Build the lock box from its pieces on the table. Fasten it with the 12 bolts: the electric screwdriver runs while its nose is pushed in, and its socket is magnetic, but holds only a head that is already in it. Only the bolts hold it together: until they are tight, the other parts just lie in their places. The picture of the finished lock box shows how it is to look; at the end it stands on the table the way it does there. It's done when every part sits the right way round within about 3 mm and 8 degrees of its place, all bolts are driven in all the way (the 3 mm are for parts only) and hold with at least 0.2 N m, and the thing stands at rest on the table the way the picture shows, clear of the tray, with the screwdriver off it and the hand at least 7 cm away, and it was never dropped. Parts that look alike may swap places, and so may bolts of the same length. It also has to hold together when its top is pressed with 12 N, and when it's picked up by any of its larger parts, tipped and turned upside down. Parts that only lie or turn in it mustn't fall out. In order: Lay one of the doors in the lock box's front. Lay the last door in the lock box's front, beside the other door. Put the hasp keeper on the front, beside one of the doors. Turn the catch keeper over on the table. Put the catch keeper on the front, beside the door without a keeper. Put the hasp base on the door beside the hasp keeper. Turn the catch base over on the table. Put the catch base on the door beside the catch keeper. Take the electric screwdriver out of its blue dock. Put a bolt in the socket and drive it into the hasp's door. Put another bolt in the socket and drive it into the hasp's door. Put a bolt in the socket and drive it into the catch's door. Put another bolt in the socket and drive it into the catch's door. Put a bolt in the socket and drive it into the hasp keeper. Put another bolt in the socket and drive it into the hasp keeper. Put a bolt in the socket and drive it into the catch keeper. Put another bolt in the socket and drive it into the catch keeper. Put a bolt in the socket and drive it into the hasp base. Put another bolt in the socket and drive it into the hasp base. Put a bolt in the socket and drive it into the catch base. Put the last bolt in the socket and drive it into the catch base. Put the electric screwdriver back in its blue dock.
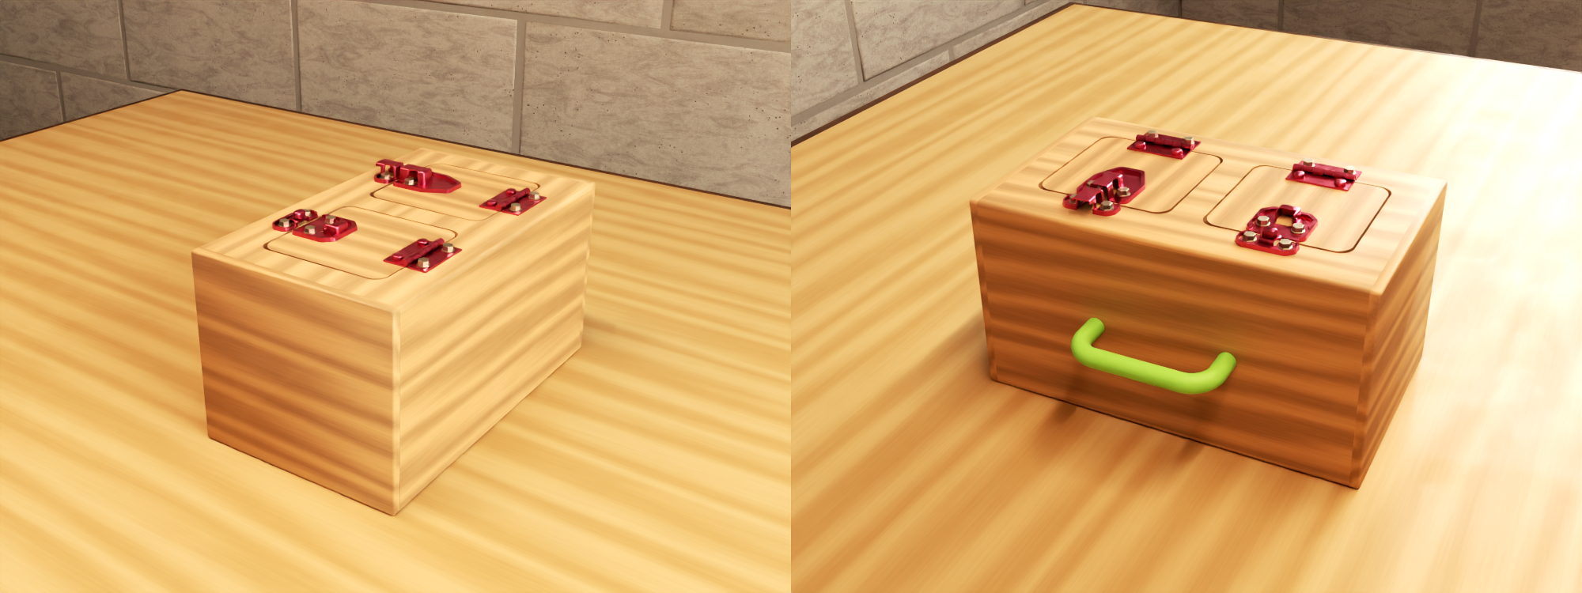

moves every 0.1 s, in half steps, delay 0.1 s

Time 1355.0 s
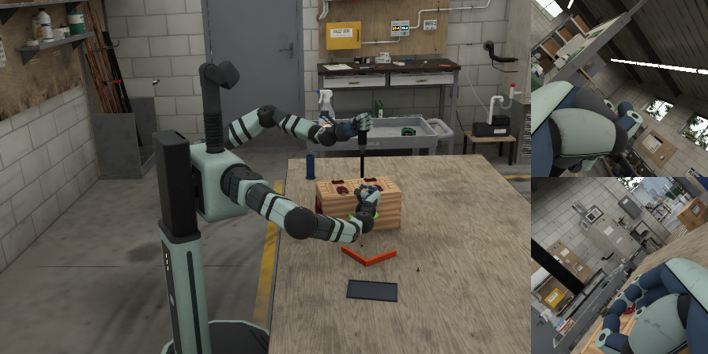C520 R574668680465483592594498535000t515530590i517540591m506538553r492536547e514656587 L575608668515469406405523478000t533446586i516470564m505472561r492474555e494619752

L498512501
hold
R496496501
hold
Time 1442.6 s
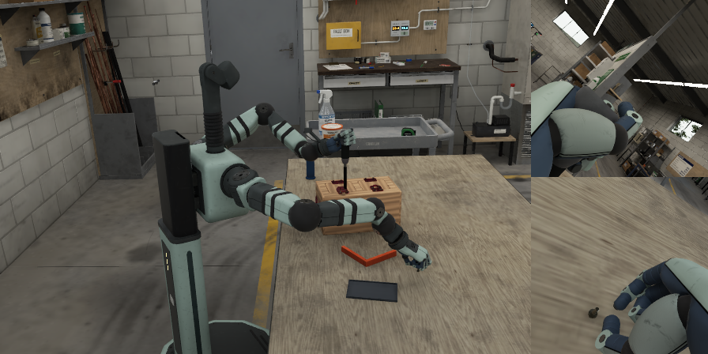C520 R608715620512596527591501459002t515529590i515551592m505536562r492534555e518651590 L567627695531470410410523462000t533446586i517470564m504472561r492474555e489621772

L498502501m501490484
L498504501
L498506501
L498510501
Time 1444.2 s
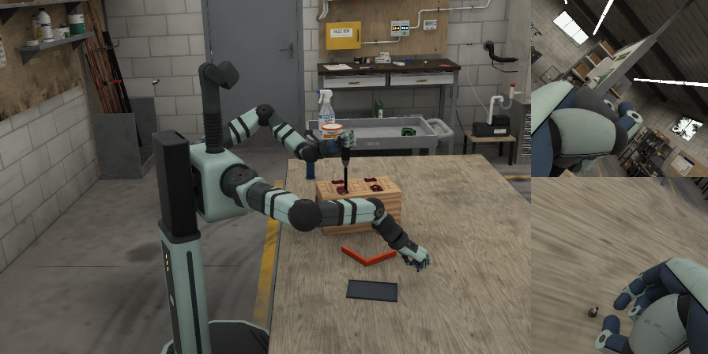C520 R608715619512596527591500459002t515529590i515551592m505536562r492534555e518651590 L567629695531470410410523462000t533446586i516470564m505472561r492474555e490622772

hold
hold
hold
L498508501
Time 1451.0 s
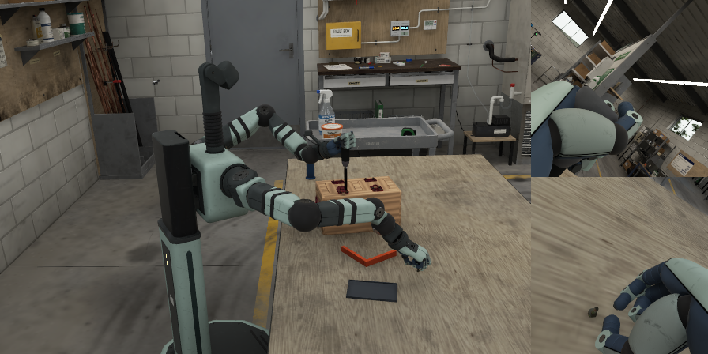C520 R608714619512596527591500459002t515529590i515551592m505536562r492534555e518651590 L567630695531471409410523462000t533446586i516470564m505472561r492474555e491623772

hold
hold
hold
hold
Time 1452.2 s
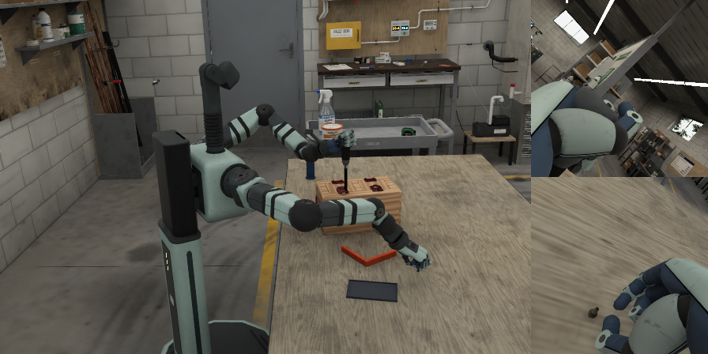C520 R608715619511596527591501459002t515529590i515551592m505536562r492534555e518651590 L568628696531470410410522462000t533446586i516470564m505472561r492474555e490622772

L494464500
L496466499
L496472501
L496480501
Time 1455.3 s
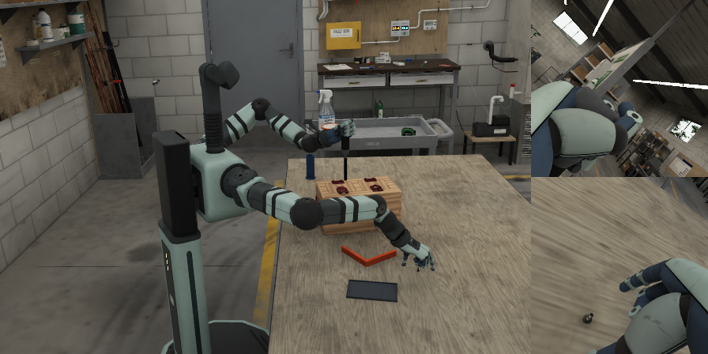C520 R610712619509597522593500462048t512498604i513580605m505536562r492534555e521650592 L567619696531470410410523462000t533446586i517470564m504472561r492474555e486616773

R551482487464480512500t500511500i500490500
R547484490456474513500t500511500i500489500
R533488497451470510500t500512500i500489500
R506490504448468507500t500512500i500489500
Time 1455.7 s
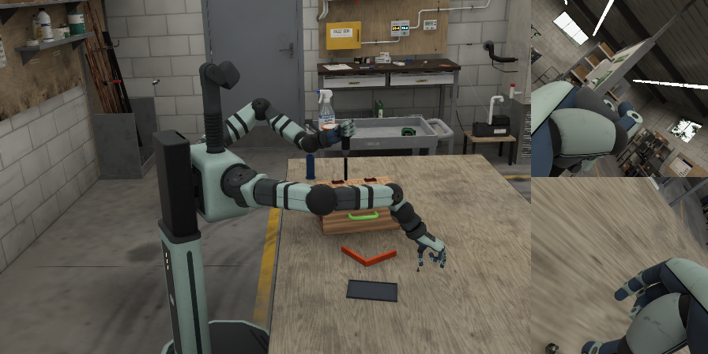C520 R620710616498600492598500480027t512511604i513566605m505536562r492534555e533644604 L567619696531470410410522462000t533447586i516470564m504472561r492474555e486616773

R480490515447470505500t500509500i500489500
R461492522453472503500t500508500i500490500
R453494524460476501500t500508500i500495500
R458494520470482499500t500503500i500496500 Lm501490485
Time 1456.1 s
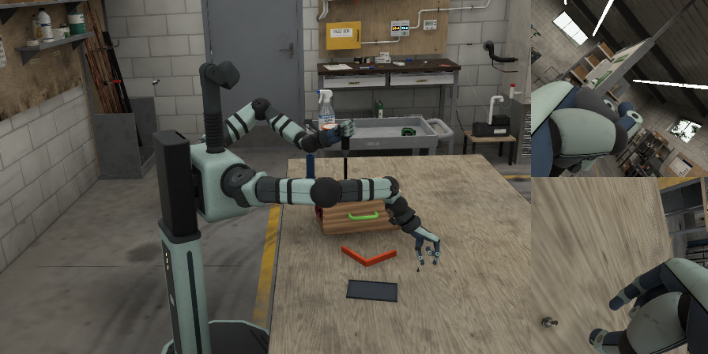C520 R614708618501591459600500501011t512522604i513555605m505536562r492534555e533641606 L567619696531470410410523462000t533447586i516470564m504472561r492474555e486616773

R469494515478488499500t500504500
R484496508t501501499i501496499
Rt501505499i501494499m500500498r500500498
Ri501494499m500500497 Lr501489487
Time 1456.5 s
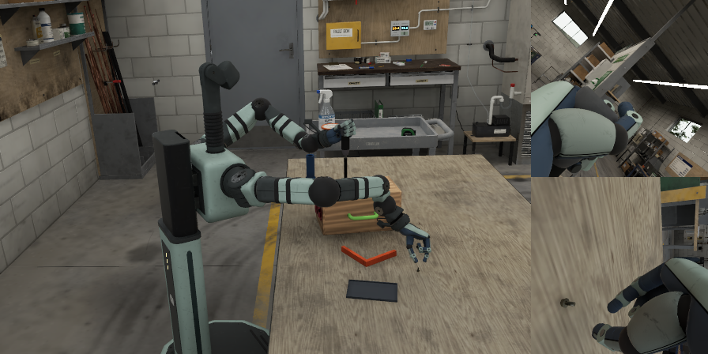C520 R610707620504587450600499506005t513526604i513551605m505536561r492534555e533641606 L567619696531470410410523462000t533446586i516470564m505472561r492474555e486616773

Rr500500498
Rt499498501i499504501m500500502r500500502
Rt499498501m500500502
hold
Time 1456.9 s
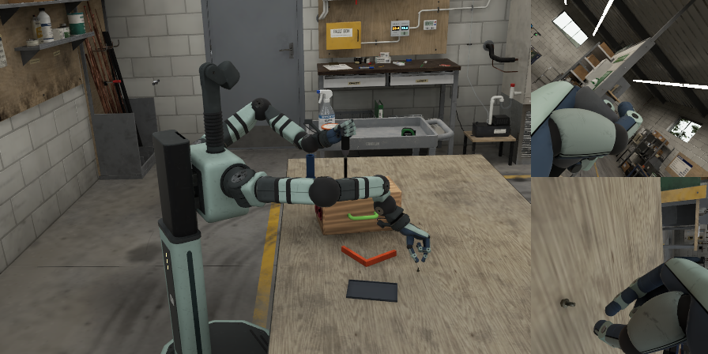C520 R610708620503587450600500506005t513527604i513551605m505536561r492534555e533641606 L567619696531470410410523462000t533446586i516470564m505472561r492474555e486616773

Rm500500501
Li501494479
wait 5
Lm500490484
R496496501498500501500
hold
R496498501
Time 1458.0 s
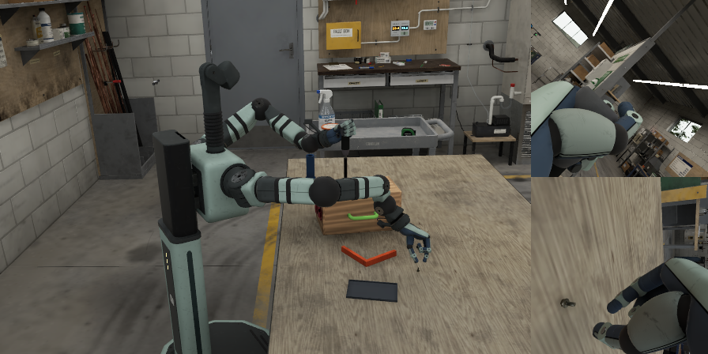C520 R610707620503587450600500506006t512526605i513552605m506536562r492534556e533641606 L567619696531470410410523462000t533446586i517470564m505472561r492474555e486616773

hold
hold
hold
hold
hold
hold
hold
hold
hold
hold
Lm501490484
hold
hold
hold
hold
Li500493479
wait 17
Lm500490484
hold
Li501494479
hold
hold
hold
hold
hold
R496500501
R497506503
R496512508
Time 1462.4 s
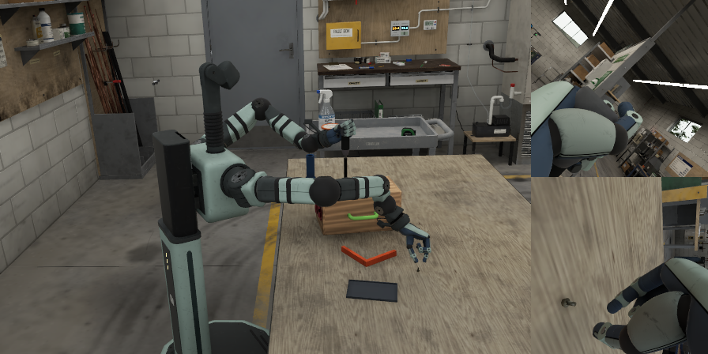C520 R610708620503586450600500506006t512526605i513552605m506536562r492534556e533641606 L567619696531470410410523462000t533446586i517470564m504472561r492474555e486616773

R496518512
R496520514
R496520512
R496516508
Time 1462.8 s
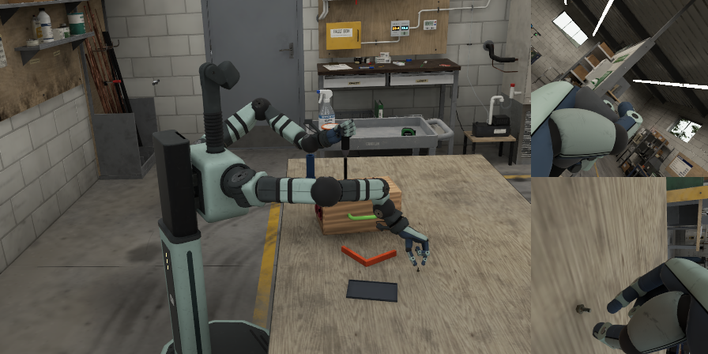C520 R610712622503586450600500506006t512526605i513552605m506536562r492534556e535641608 L567619696531470410410523462000t533446586i517470564m504472561r492474555e486616773

R495514504
R496510501
R496508501
R496504501
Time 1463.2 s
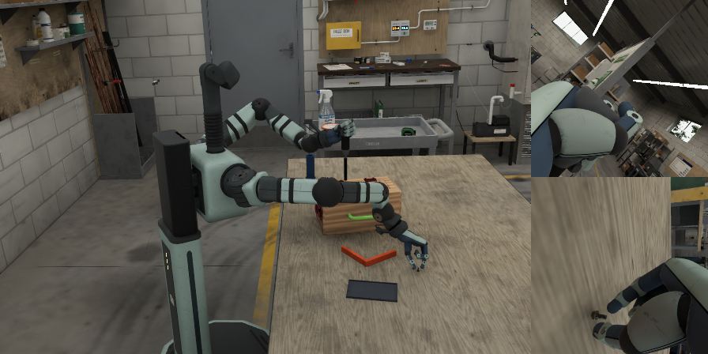C520 R610716623503586450600500506006t512526605i513552605m506536562r492534556e536643609 L567619696531470410410523462000t533446586i517470564m504472561r492474555e486616773

R496502499t500502500i500498500
Rt501504499i501496499r500500499
Rt501505499i501495499m500500498r500500498
R498498501t500505499r500500497 Lr501489486
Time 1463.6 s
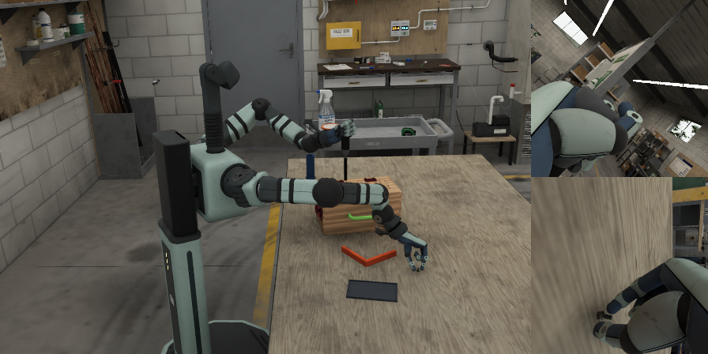C520 R610716623503586450600500506003t513528604i513551605m506536562r492534556e536643609 L567619696531470410410523462000t533446586i517470564m504472561r492474555e486616773

Rm500500497
Rr500500498 Lm501490485
Ri500499500m500500498r500500498 Li500493479
hold
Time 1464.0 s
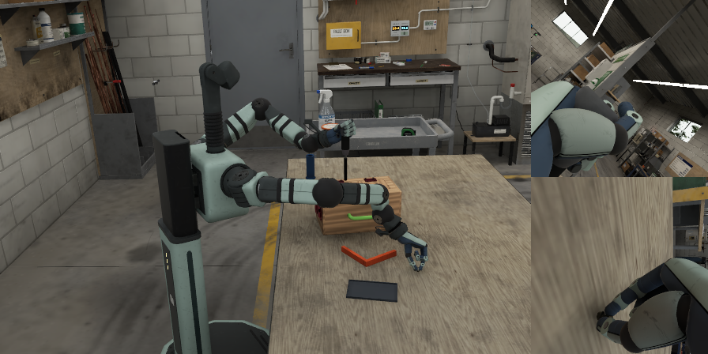C520 R610717623503586450600500506000t513532604i514547605m506536559r492534552e536643609 L567619696531470410410523462000t533446586i517470564m505472561r492474555e486616773

Rt500501500i500498500
Rt500502500m500501499
hold
Rt500503499i500498499
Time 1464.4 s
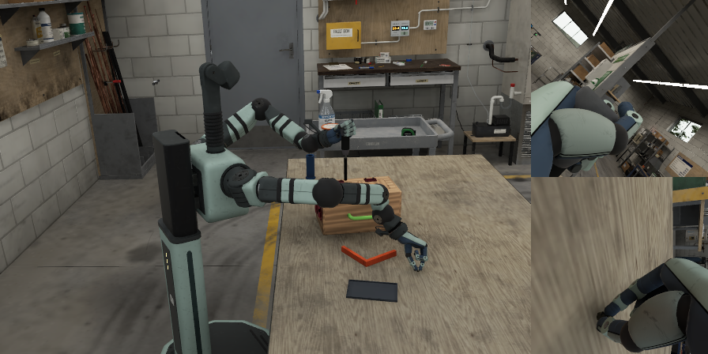C520 R610717623503586450600500506000t513532604i514547605m506536558r492534551e536643609 L567619696531470410410523462000t533446586i516470564m505472561r492474555e486616773

Ri500497499
R498496501502500499500
R498494501504500501500
R498494501511500501500
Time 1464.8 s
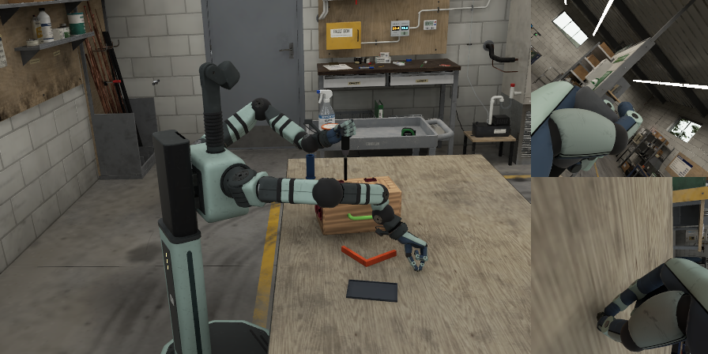C520 R610716623503587450600500506000t513533604i514546605m506537557r492534551e535643609 L567619696531470410410523462000t533446586i516470564m505472561r492474555e486616773

R497494497519500500500
R496494495532500502500
R498494494541500503500
R497496492547500503500
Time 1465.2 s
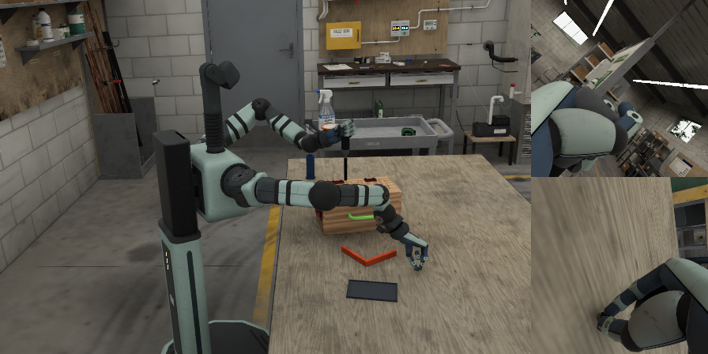C520 R610716623502593463600500506000t512533604i514546605m506537557r492534551e532644603 L567619696531470410410523462000t533446586i516470564m505472561r492474555e486616773

R497496492549500502500
R497496492552500504500
R498496494552500504500 Lm500490484
R499498492552500504500
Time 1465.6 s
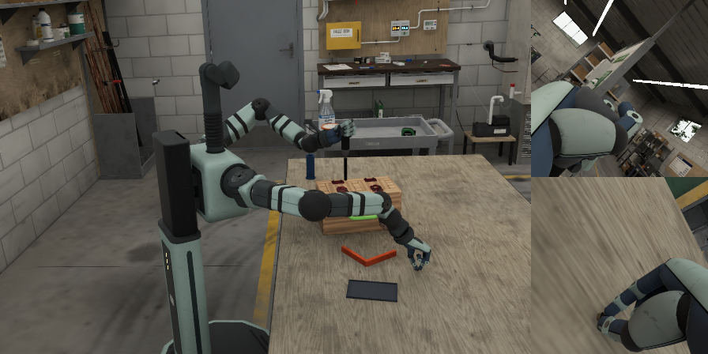C520 R610716623499600503600500506000t512533604i514546605m506537557r492534551e523648594 L567619696531470410410523462000t533446586i516470564m505472561r492474555e486616773

R499500492551500502500
R497502492551500502500
R496502493549500502500i500498500 Li501494479
R496502493543500502500t500501500i500499500
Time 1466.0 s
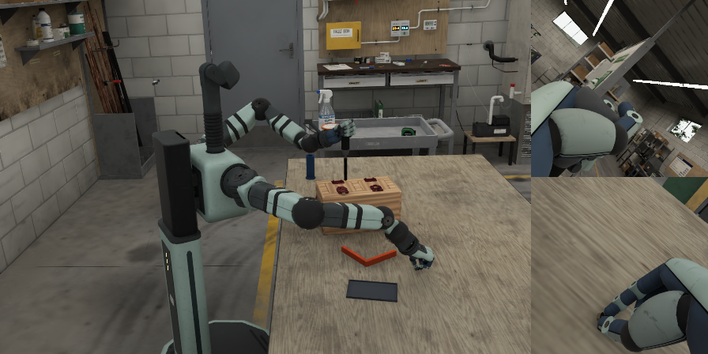C520 R610716622498592540600500506000t512533604i514546605m506537557r492534551e520652591 L567619696531470410410523462000t533446586i516470564m504472561r492474555e486616773

R496502495537500502500t500499500i500500499
R497502497526500502500i500501499 Lr501489487
R496502499515500501500t500499500
Rt500499500i500502500
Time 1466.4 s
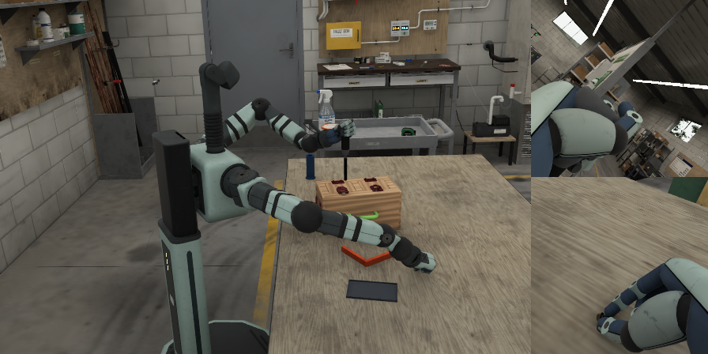C520 R610717621496581559600500506000t512532604i514547604m506537557r492534551e520653591 L567619696531470410410523462000t533446586i517470564m504472561r492474555e486616773

Rt500497500i499503501
R498492501
R498484501t500497500i499503500m500500502r500500502 Lm501490484
R499474503t501497500i500502500m500499503r500500503
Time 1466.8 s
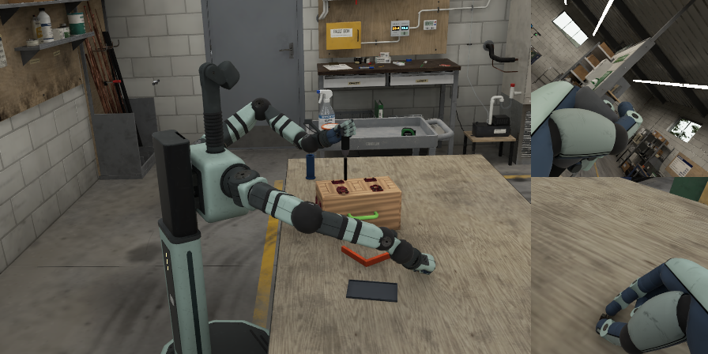C520 R610716621496579561600500506002t512529604i513550605m506537557r492534551e520653591 L567619696531470410410523462000t533446586i517470564m504472561r492474555e486616773

R499468503i500502500m500499503r500500503
R498462501m500499503r500500502
R496464499t500499501m500500502r500500502
R494472502
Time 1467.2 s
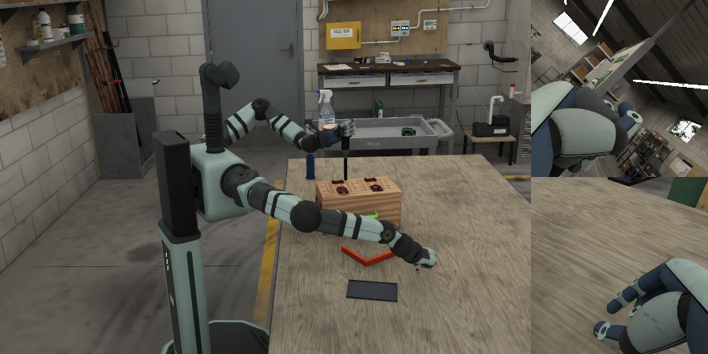C520 R610710622496579561600500506005t513527604i513552605m506536561r492534554e518652590 L567619696531470410410523462000t533446586i517470564m505472561r492474555e486616773

R494482502i500501500
R496490501
hold
hold
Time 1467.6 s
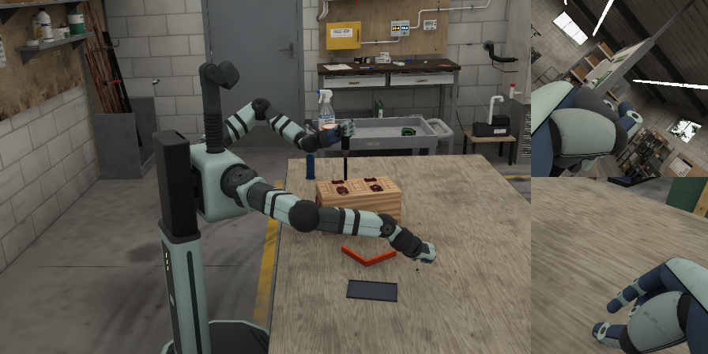C520 R610707622496579561600500506006t513526605i513552605m506536562r492534556e518652590 L567619696531470410410523462000t533446586i517470564m505472561r492474555e486616773

R496496501
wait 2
Rt500497500i499505501
Rt500487502i499516503
Rt500474501i499528501
Rt500469498i500530497 Li500493479
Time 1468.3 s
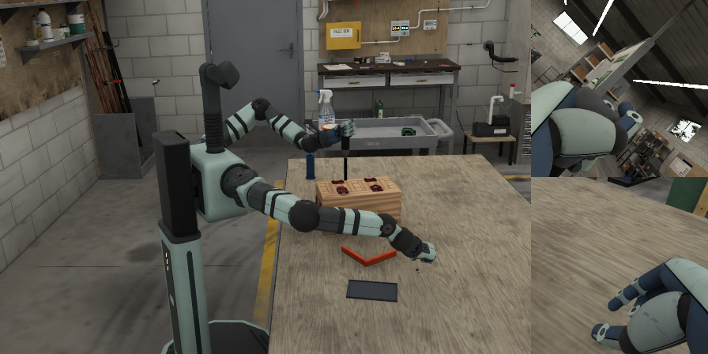C520 R610707622496579561600500506019t513519606i512563608m506536562r492534556e518652590 L567619696531470410410523462000t533446586i517470564m505472561r492474555e486616773

Rt500475497i501521496
hold
hold
hold
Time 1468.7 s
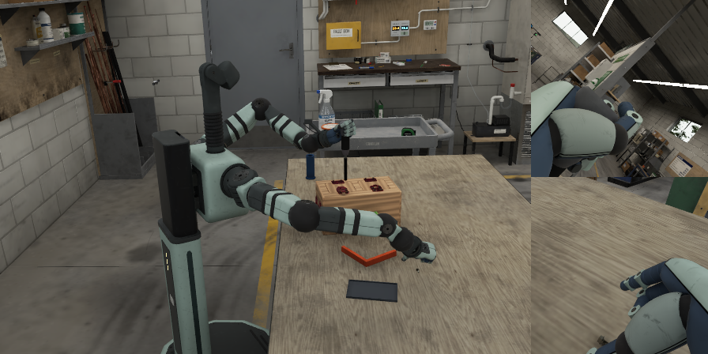C520 R610707622496579561600500506060t513490604i513588604m506536562r492534556e518652590 L567619696531470410410523462000t533446586i516470564m505472561r492474555e486616773

hold
hold
hold
hold
hold
hold
hold
Lm500490484
hold
hold
hold
hold
hold
hold
hold
Li501494479
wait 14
Lm501490485
hold
hold
hold
hold
hold
hold
hold
Li500493479
hold
hold
hold
Lr501489486
hold
hold
hold
Lm500490484
hold
Rt500508501i500497501
R497498499497500499500t500511498i500493502
R497500499494500500500t500513493i500490499
R496504499491500499500t500511488i500489493
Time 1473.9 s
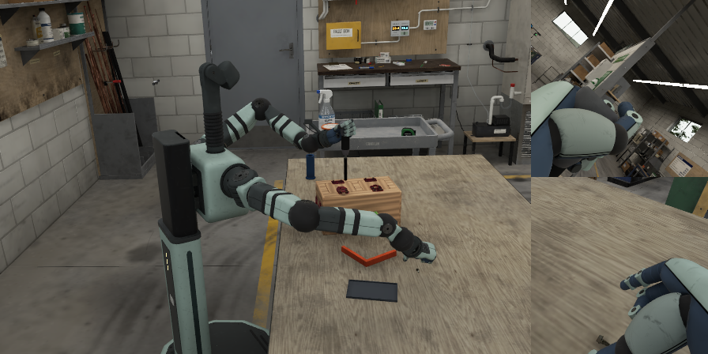C520 R610708621496580559600500506046t513501602i513582605m506536562r492534556e518652590 L567619696531470410410523462000t533446586i516470564m504472561r492474555e486616773

R496504499489500497500t500510489i499490489
R497506497485500499500t501510493i500491488
R499506496483500499500t501511497i501491493
R499508498483500499500t501509499i501491497
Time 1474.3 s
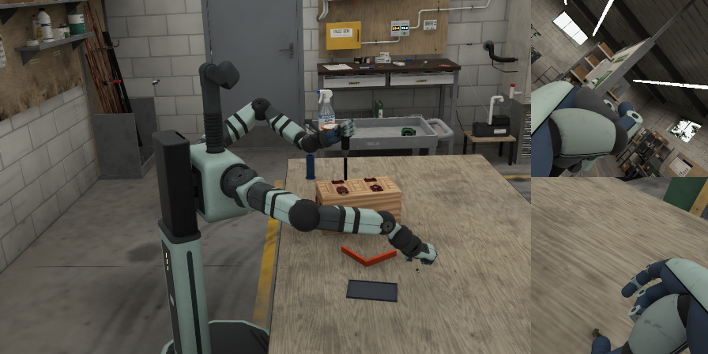C520 R610710620497586551600500506027t514513591i513568592m506536562r492534556e518651590 L567619696531470410410523462000t533446586i516470564m504472561r492474555e486616773

R497508499485500499500t501509499i501490499
R497508499485500499500t501509500i501490500
R497508497482500498500t500506500i501490500 Li501494479
R497508497482500498500t500503500i501495500
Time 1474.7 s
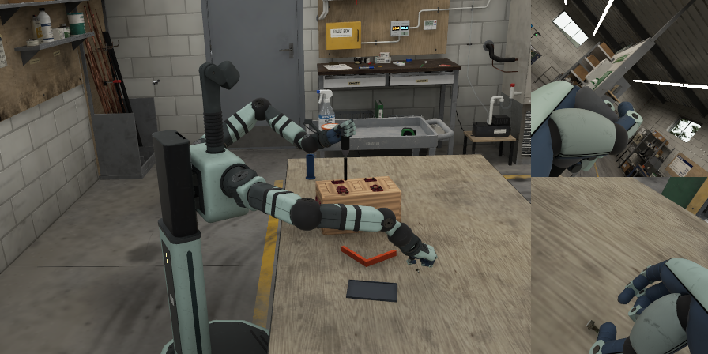C520 R610712619498591540600500506010t514524591i514556592m506536562r492534556e519651590 L567619696531470410410523462000t533446586i516470564m504472561r492474555e486616773

R497508497485500499500t500504500i501494500
R497506497487500498500t499495499i500498499
R497502497489500499500t500498498i501495498m500500498r500500498
R497500499494500500500t500499499i500495499m500500497
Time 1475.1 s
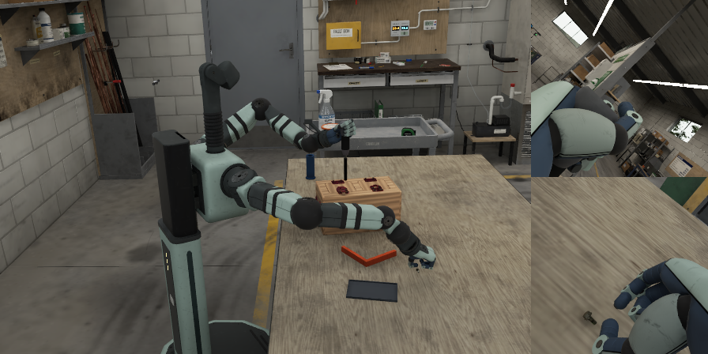C520 R610714618498595532600500506008t514524591i515552591m506536562r492534556e519650591 L567619696531470410410523462000t533446586i517470564m504472561r492474555e486616773

R498498501496500499500r500500497 Lm501490484
Ri500498500m500500497
Rt500502499m500500497r500500498
Rt500503499r500500498
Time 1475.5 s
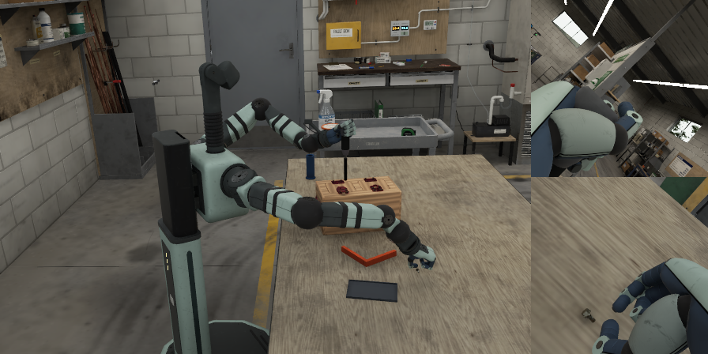C520 R610714618498596529600500506005t514525590i516547591m506537558r492534553e520650591 L567619696531470410410523462000t533446586i517470564m505472561r492474555e486616773

Rm500500498r500500498
Rr500501498
Rt500502501i499503501m500499504r500499504
Rm499500505r500499505
Rm499500505 Lr501489487
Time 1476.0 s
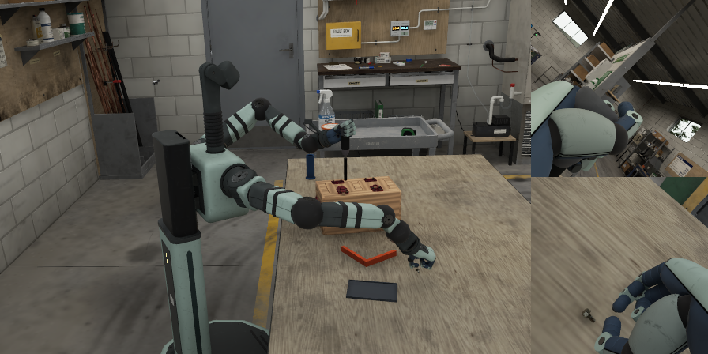C520 R610714618498596529600500506002t514528589i515549591m506536558r492534552e520650591 L567619696531470410410523462000t533446586i517470564m505472561r492474555e486616773

Rt500500501i500501500
hold
Rm500501501
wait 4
R496498501
R496502506500502500500 Li500493479
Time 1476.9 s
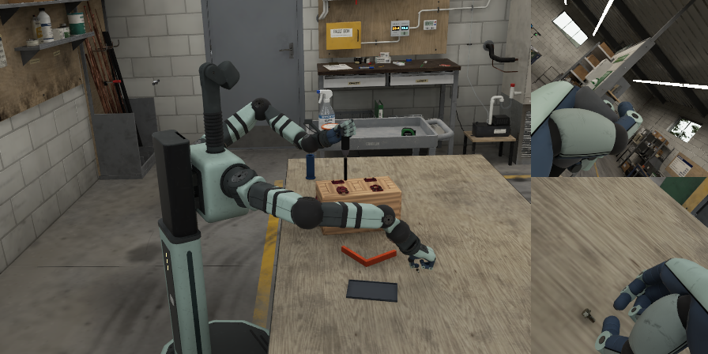C520 R610714618498596529600500506003t514528591i515551592m505537562r492534555e520650591 L567619696531470410410523462000t533446586i517470564m505472561r492474555e486616773

R495508510
R496514512500504500500
R496516512
R493520511500502500500
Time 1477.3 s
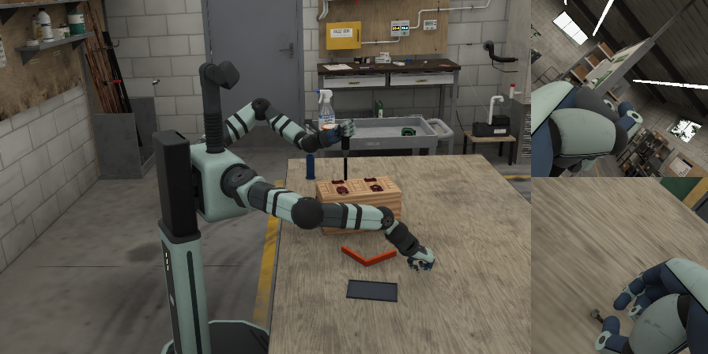C520 R610717620498596529600500504003t514528591i515551592m505537562r492534555e520651591 L567619696531470410410523462000t533446586i516470564m505472561r492474555e486616773

R494518506499502498500
R497512503
R499508503
R499504503
